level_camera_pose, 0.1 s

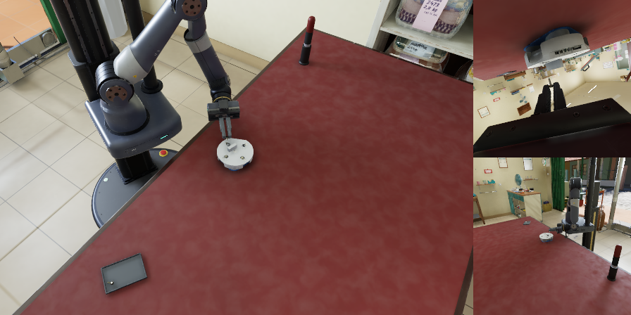R -33 877 798, 13 22 -97, 99 1 14, 8. Base. Camera 966, 0 78 62, 100 0 0
R492719449513522403599501514008 B500500500

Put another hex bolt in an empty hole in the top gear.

R493723451515520403599502515000
